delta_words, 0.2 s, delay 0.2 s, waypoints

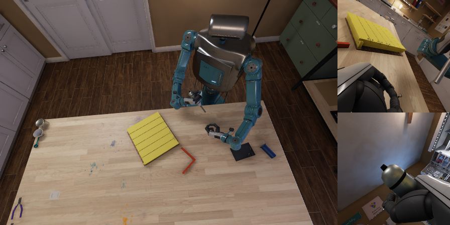R 171 878 594, 79 -37 49, 31 -45 -84, 0, tips 35 64 103, 20 38 68, 6 37 67. L 243 1073 440, -10 33 94, 95 -23 19, 0, tips 18 -41 106, 19 -53 107, 6 -45 63. Base. Camera 1157, -5 89 45, 100 6 0

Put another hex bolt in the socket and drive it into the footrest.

R right 4 down 6 near 2 cw 1t500501499i502508489m500509490 L left 14 up 13 away 60 tipaway 24 ccw 3t501496499i501504498m500501501 B500500500
